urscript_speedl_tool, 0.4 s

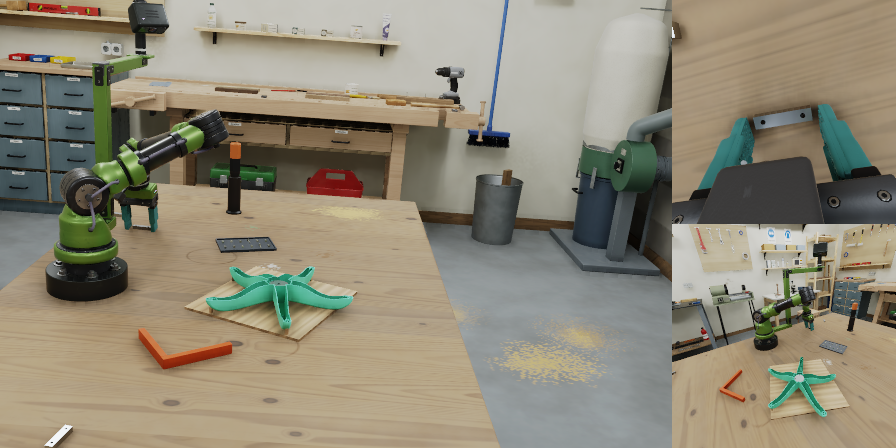R -495 611 1812, 2 98 21, 100 0 -9, 62. Camera 626, 2 30 95, 100 -7 0

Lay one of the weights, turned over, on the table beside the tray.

speedl(in_tool([0.000, 0.000, -0.001, 0.00, 0.00, 0.00]), a=5)
rq_move(144)
